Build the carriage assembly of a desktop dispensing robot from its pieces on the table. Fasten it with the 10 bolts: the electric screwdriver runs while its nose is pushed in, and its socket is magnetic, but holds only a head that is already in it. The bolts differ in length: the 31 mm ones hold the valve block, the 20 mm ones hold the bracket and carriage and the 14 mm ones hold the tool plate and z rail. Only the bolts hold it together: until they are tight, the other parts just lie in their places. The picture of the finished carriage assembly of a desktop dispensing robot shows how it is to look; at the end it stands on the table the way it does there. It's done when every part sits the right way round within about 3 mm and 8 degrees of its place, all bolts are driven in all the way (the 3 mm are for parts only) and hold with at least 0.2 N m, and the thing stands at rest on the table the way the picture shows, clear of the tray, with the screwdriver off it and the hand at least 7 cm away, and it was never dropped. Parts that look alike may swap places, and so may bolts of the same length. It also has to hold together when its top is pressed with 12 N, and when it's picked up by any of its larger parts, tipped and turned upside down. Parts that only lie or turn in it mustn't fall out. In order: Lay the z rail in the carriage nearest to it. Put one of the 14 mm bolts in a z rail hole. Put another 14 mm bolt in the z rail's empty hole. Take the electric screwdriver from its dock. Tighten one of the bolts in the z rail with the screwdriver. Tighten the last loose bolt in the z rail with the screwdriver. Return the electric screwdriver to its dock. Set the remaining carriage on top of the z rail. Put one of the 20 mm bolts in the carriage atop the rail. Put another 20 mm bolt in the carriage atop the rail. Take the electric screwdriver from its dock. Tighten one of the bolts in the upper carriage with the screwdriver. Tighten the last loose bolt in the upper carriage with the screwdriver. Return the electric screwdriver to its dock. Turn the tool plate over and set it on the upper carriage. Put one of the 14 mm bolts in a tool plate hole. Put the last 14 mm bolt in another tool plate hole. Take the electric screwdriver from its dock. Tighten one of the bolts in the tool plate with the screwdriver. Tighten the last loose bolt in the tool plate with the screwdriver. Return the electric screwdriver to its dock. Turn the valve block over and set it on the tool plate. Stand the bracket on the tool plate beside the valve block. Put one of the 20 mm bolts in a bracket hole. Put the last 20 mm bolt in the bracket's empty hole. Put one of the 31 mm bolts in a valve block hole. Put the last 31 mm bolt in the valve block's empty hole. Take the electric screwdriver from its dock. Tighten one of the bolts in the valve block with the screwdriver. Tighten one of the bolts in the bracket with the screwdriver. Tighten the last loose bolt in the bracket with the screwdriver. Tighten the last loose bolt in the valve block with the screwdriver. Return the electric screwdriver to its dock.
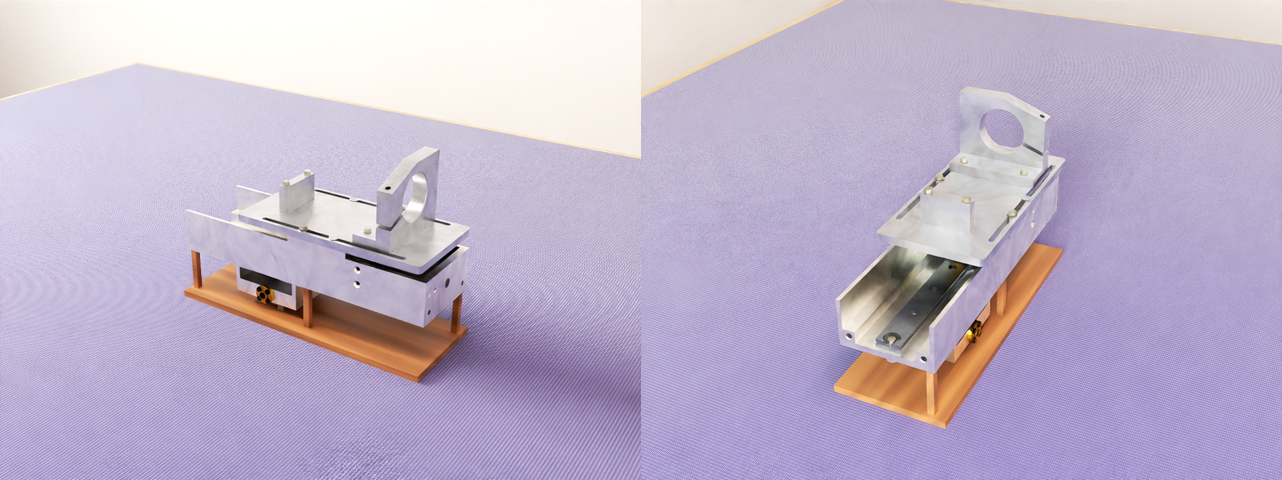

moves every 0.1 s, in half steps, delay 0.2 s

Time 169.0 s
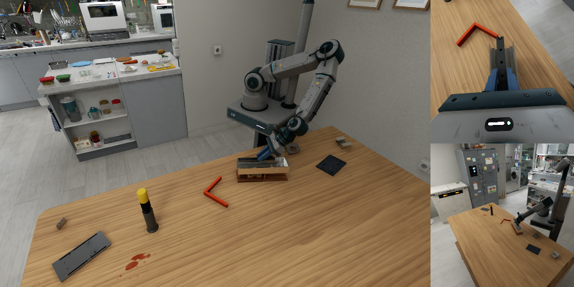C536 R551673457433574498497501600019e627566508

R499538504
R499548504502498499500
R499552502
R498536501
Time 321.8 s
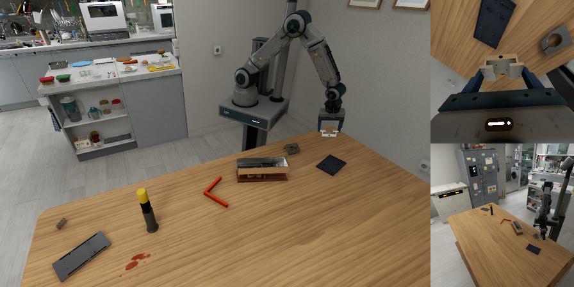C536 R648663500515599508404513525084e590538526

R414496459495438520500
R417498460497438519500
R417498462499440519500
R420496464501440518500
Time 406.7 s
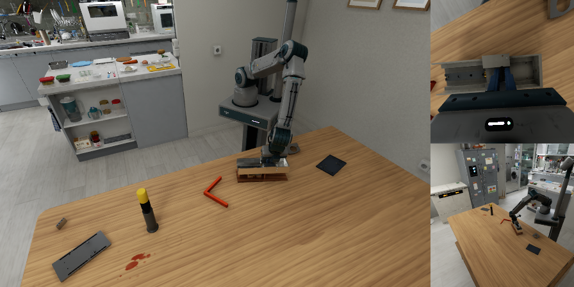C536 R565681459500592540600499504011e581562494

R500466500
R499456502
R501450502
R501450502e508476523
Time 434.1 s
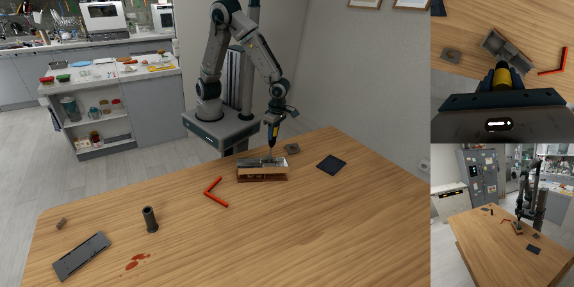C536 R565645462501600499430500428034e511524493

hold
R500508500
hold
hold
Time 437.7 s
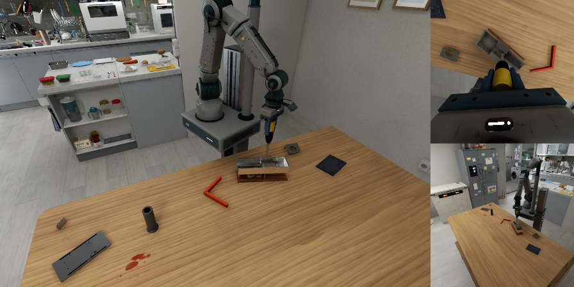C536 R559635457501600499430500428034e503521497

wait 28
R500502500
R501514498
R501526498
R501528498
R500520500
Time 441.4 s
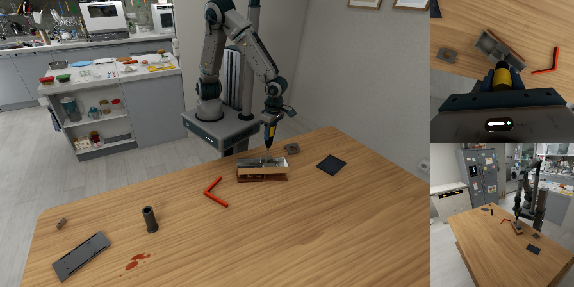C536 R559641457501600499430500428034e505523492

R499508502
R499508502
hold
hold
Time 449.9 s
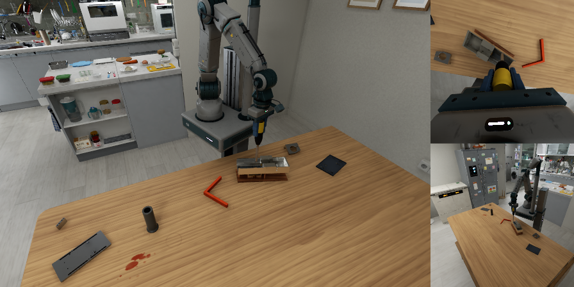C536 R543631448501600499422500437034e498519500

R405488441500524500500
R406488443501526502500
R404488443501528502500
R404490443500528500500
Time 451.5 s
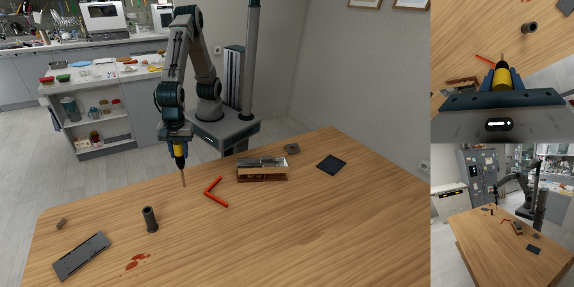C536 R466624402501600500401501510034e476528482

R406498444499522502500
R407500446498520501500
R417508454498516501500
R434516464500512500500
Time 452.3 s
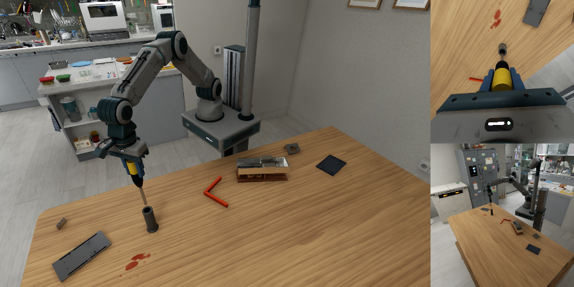C536 R435628384501600501406501533034e461545464

hold
hold
hold
hold
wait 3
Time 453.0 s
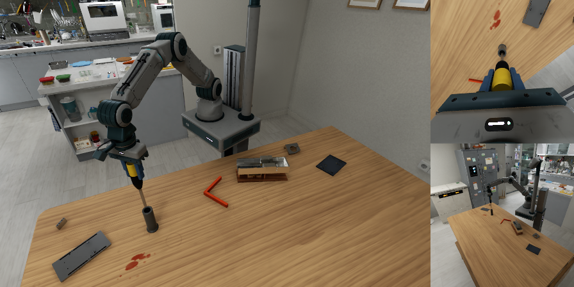C536 R434629384501600500406501533034e461546463

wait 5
R503510503
R503524505
R503532503
R501532502
R502534501
R501538502
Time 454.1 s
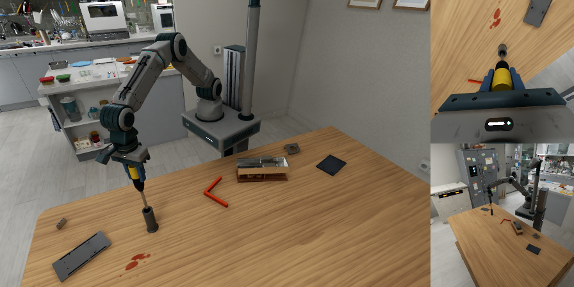C536 R435633384501600500406501533034e460547463

R500542500
R496548501
R498552501
R499550498
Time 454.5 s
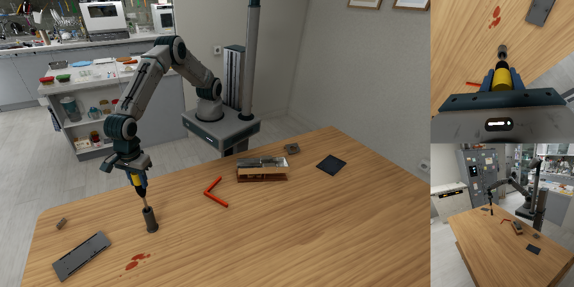C536 R435641384501600500406501533034e460549461

R499544498
R500538500
R499530502
R499524504
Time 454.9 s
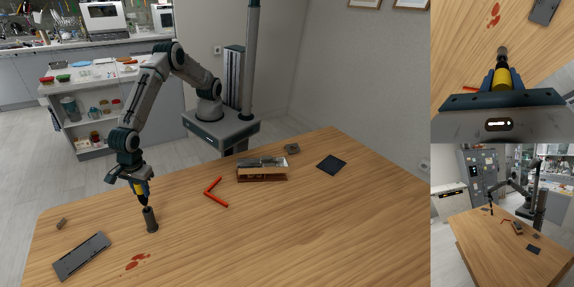C536 R435652384501600500406501533034e458553458

R499512502
hold
hold
hold
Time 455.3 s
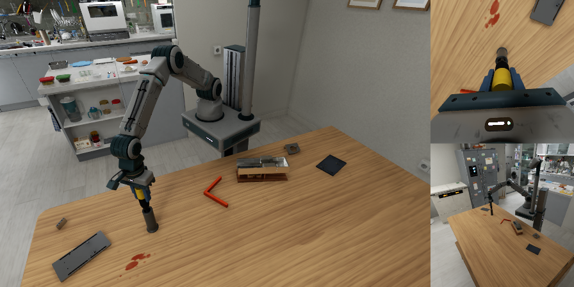C536 R434657384501600500406501533034e458555456

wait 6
R501500502
R502506501
R504512501
R502512501
R501508502
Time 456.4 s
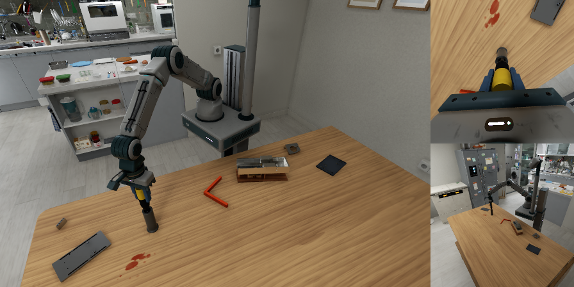C536 R435658384501600500406501533034e457556456

R499504502
R501504502
R501506502
R501508502
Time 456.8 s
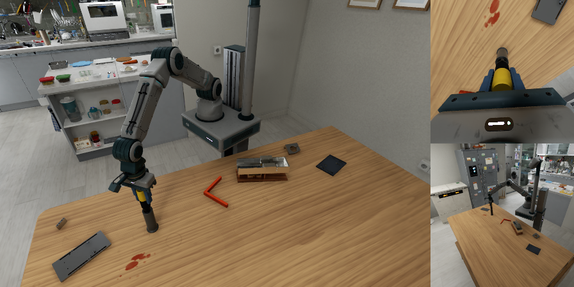C536 R435660384501600500406501533034e457556456

R501508502
hold
R499502504
hold
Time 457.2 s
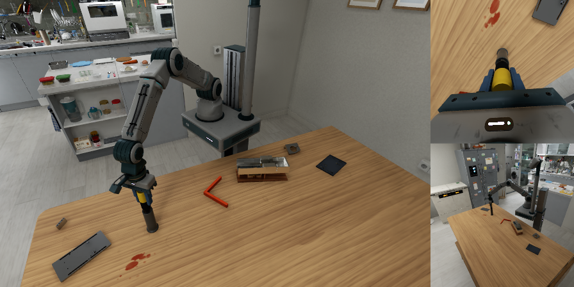C536 R435662384501600499406501533034e457557455

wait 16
R501500504502502501500
hold
hold
R499500504
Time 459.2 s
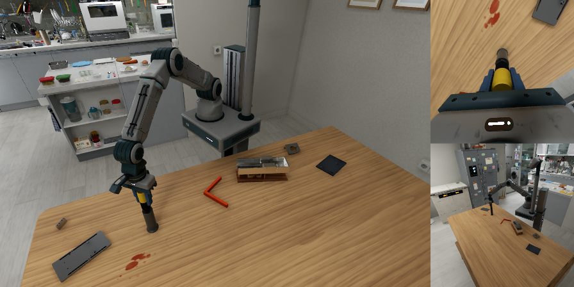C536 R435662384500600499406500534034e457557455

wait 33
R499502504502500499518
hold
hold
hold
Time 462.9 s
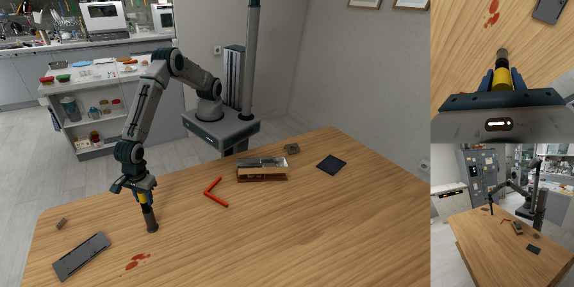C536 R435662384500600499406500534039e457557455

R500498500
R501486502
R501470502
R500446500
R495432497
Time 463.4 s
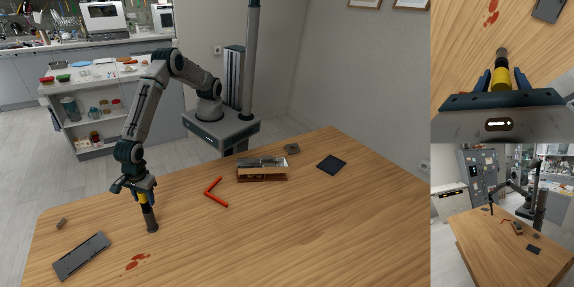C536 R435662385500600500406500534052e457557455

R478434487497502503500
R459456478491504506500
R433496468485510512500
R417532462479512516500
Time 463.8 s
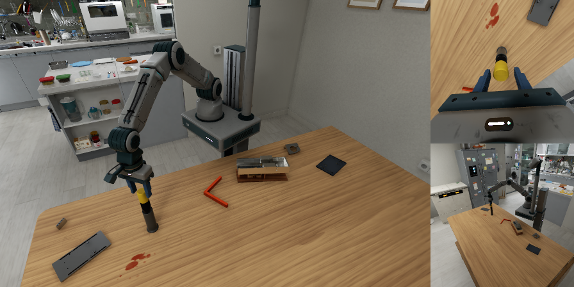C536 R433649384500600499406500535052e458552458

R405558463477516521500
R409566462474516519540
R415566461470516520540
R416566456468518521540
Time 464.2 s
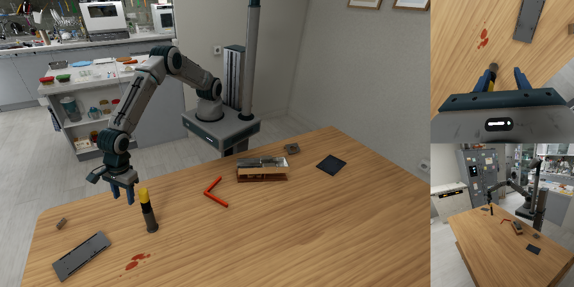C536 R418653377489599487409495542052e455557456

R420568455468518521517
R422566455468516519500
R423566459467514517500
R423566461467514517500
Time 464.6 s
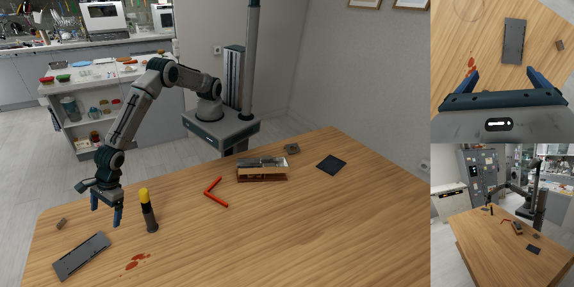C536 R403665369475593473415493553108e452567451

R426570462469514515500
R430570463471512514500
R440564471476508511500
R458556476482506509500
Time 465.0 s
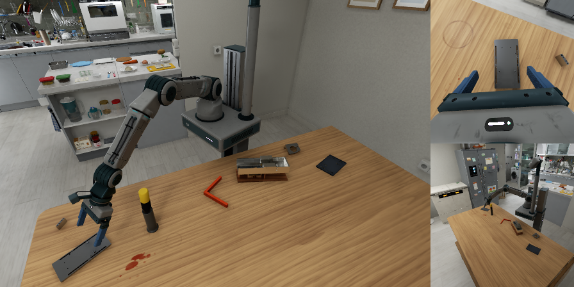C536 R385680360460580456423496563109e449582446

R475544486489504505500
R490536494
R496520499496500501500
hold
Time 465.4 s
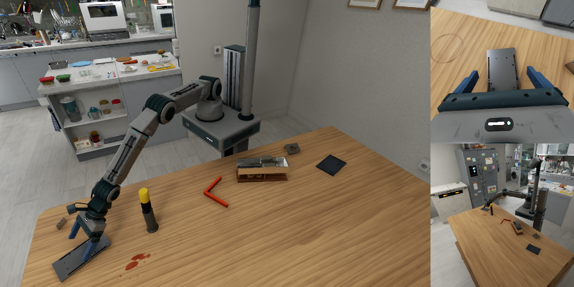C536 R376692355453571448426500567109e446599443

hold
hold
hold
hold
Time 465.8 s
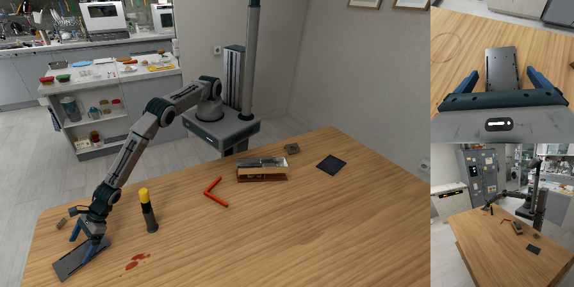C536 R375694355453570447426501567109e446601443

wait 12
R502502499
R502508499502500501500
R504516499
R504524499
R502522501
R501516502
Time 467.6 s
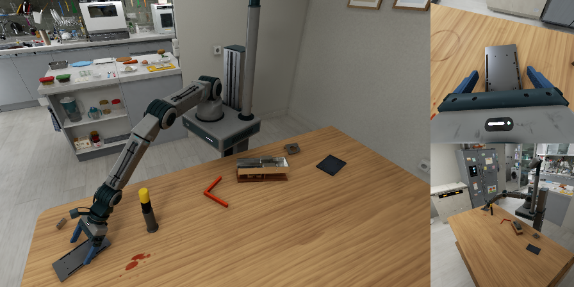C536 R376696355452571448426500567109e447603442

R500506500
hold
hold
R500500500500500500460
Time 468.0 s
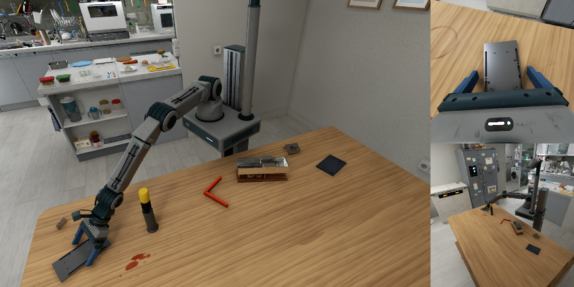C536 R376699355452571448426500567109e447606442

R500500500500500500460
R500500500500500500460
R500500500500498500490
R500500500500498500490
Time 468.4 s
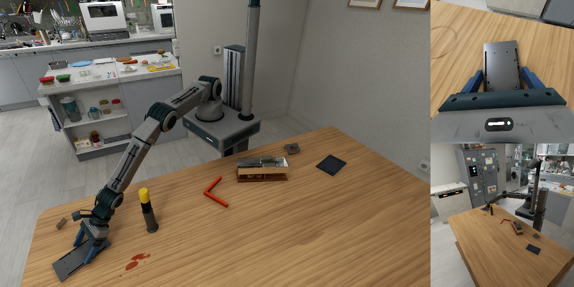C536 R376699355452571448426500567087e447606442

R500500500500500500490
hold
hold
hold
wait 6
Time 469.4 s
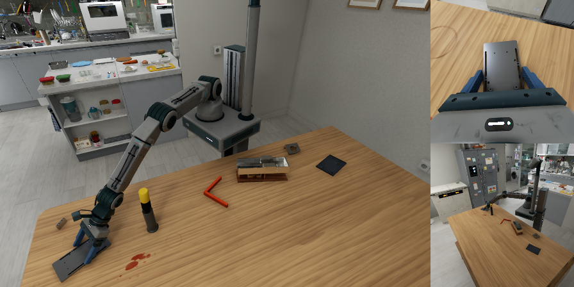C536 R376699355452571448426500567087e447606442

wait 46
R500492500
R500480500
R500456500
R500430500
R502410499504498501500
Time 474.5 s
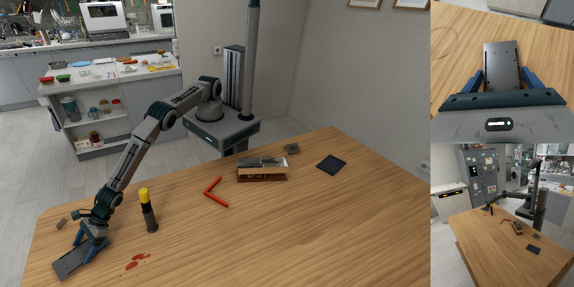C536 R376697355452571448426499567087e447604442

R500398500512496505500
R501392502517494508500
R498390501522492511500
R503390503526490512500
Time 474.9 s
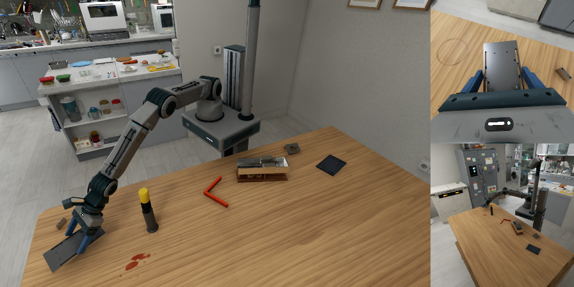C536 R376679355452572451425495565087e448591443

R510392506528490511500
R523394510528490511500
R537400515530488511500
R551410519534488510500
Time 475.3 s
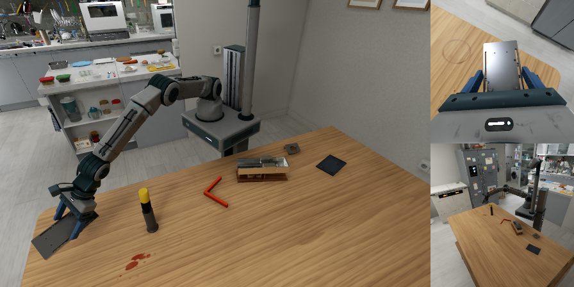C536 R378657356450577461421478558087e452579445

R564420524536486509500
R578438529536486509500
R587456530537486507500
R596474532539484506500
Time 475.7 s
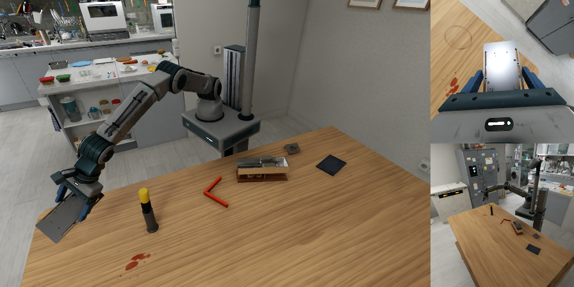C536 R389640360448581475419461543087e460568447

R598488534540484504500
R604496538540484504500
R607500542542482501500
R606502540541482499500
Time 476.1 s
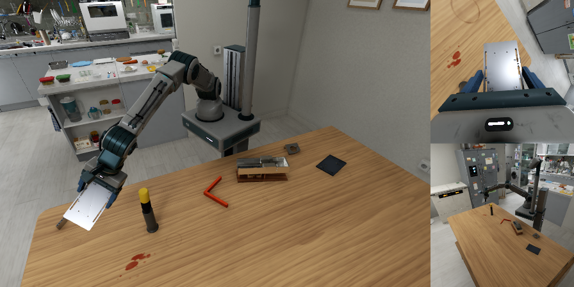C536 R408635367447584491417449521087e472560448

R604504538541482497500
R605504536541484497500
R607504535540484495500
R609504535540484493500
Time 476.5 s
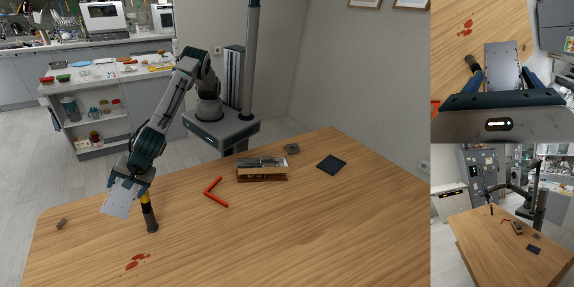C536 R426635374447585506415447499087e482556449

R607502537539484492500
R607500537539484490500
R608502539539484490500
R605512536538486488500
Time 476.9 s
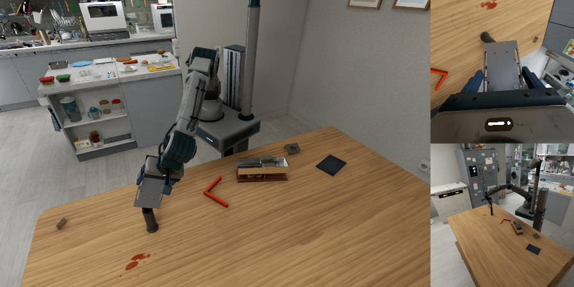C536 R448635381449583523414454475087e491556448

R604524532536486488500
R597542530534488487500
R587560530532488487500
R569574525527490486500
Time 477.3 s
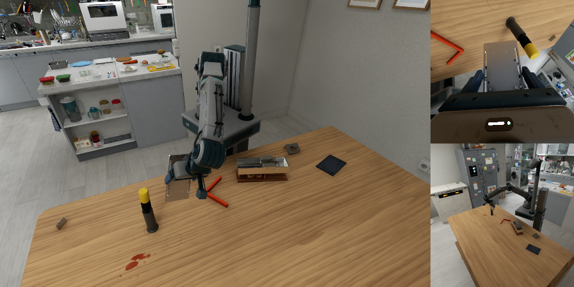C536 R471638389453579540415473454087e497559446

R552586515525490487500
R534598510524492487500
R521610509520492490500
R510604508512496492500
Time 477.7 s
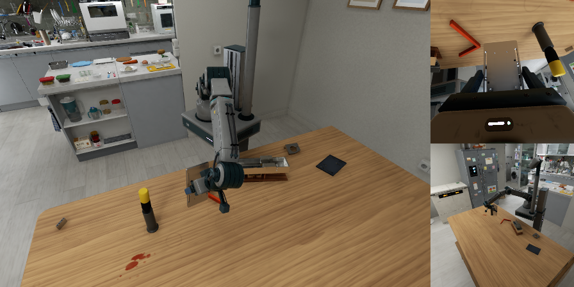C536 R485654393457574552417491445087e502570441

R506588507505498497500
R503566505
R503548503
R502528499
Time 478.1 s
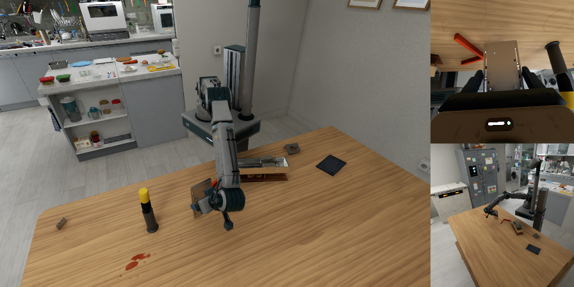C536 R487674394458571557419499442087e502586435

R500516500
R500508500
R498504501
R498504501
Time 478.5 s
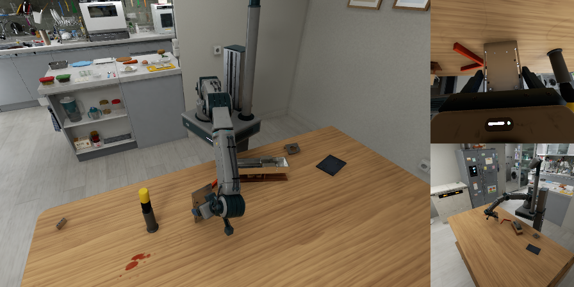C536 R487680394458571556419498442087e503591434

R499506502
hold
hold
hold
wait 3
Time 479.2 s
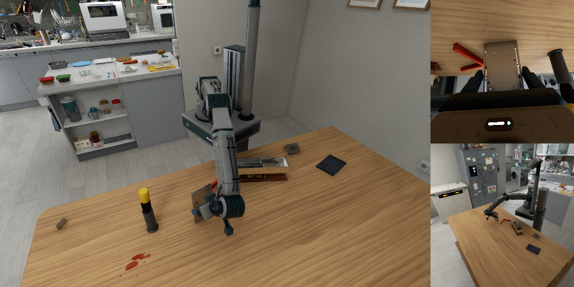C536 R487680394458571557419499442087e503592434

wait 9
R499504502
R499502502500500500522
hold
hold
hold
R500498500498500499500
R501492502492500494500
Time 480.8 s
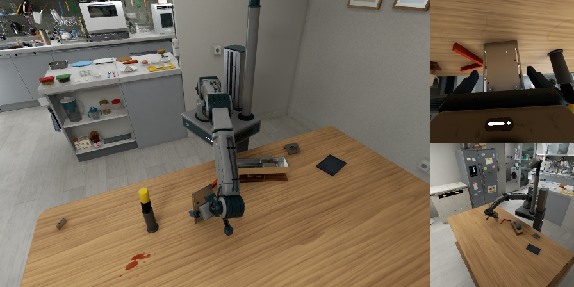C536 R487680394458571557419499442109e502592434

R501484502484500488500
R499476502472500481500
R499472502462500473500
R499472504451500464500
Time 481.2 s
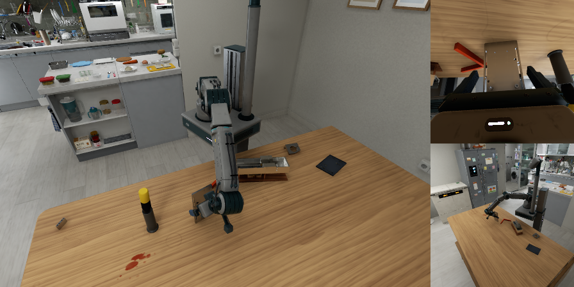C536 R487679395460574554419499442109e501586435

R497474505445500459500
R497480503441500458500
R500490500440500456500
R500500500440500456500
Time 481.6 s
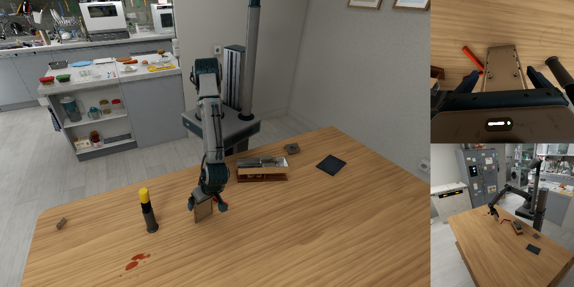C536 R487674395481595525418499442109e491560446

R498508501443500457500
R498514501445500459500
R498520499448500462500
R496524499453500465500
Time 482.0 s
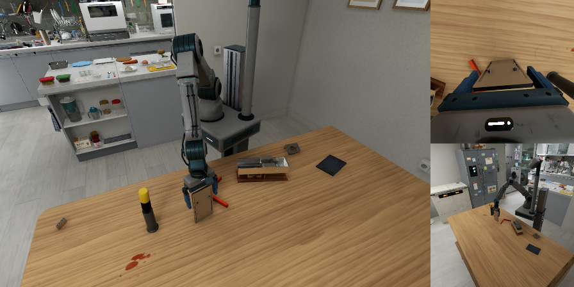C536 R486673395506599489418499443109e473547458

R496526501456500468500
R496522501466500474500
R500518500476500480500
R502512499487500489500
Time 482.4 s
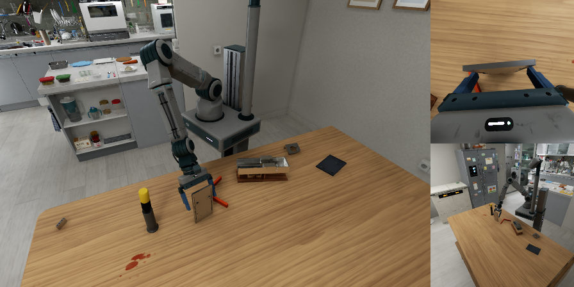C536 R486678396531583453418499443109e442556465

hold
R502500499
hold
hold
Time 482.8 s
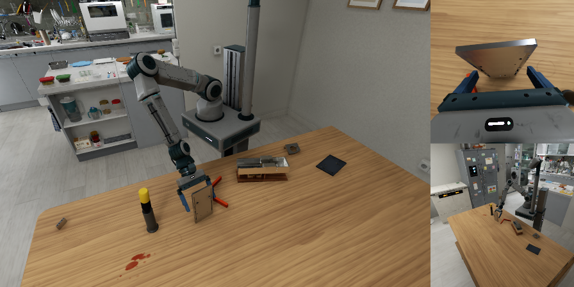C536 R485681396538574444418499443109e429566469

hold
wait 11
R502502499
R504502499500500500460
R504502499500500500460
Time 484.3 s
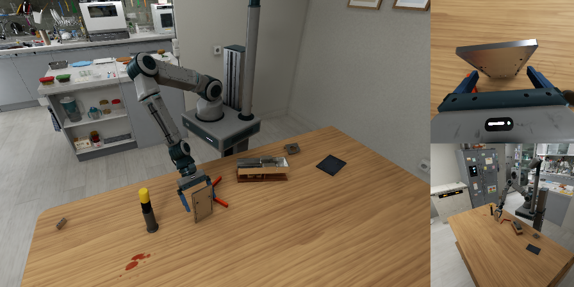C536 R486681396538574444418500443109e429567469

R502500499500500500460
R500500500500500500490
R500500500500500500490
R500500500500500500490
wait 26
R500498500
R501490502
R503478505500498500500
R519464516506490500500
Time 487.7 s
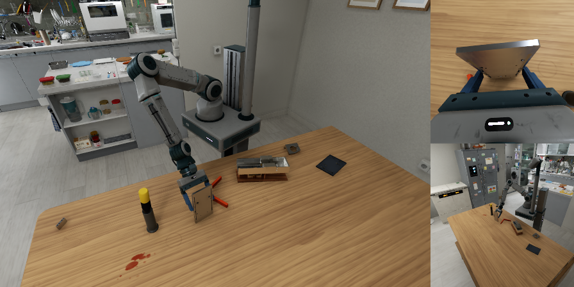C536 R486681395538574445418500443088e430567468

R535458530516480504500
R555466543527470507500
R568476552532466510500
R575482556535462513500
